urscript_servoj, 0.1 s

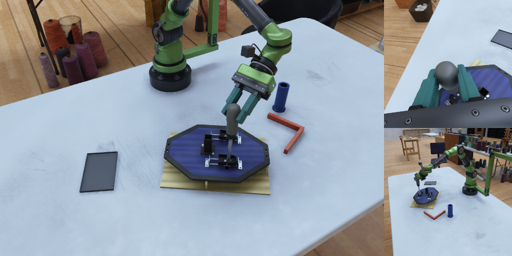R joints -14 31 -4 84 -81 80 -97, 525 -76 236, 27 -77 -58, -94 -33 0, 34. Camera 1015 -469 768, -64 36 -68, 49 87 -1
servoj([-0.2517, 0.5376, -0.0783, 1.4738, -1.4092, 1.4015, -1.6998])
rq_move(163)

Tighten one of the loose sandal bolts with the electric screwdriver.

servoj([-0.2519, 0.5366, -0.0783, 1.4825, -1.4104, 1.3983, -1.6922])
rq_move(255)
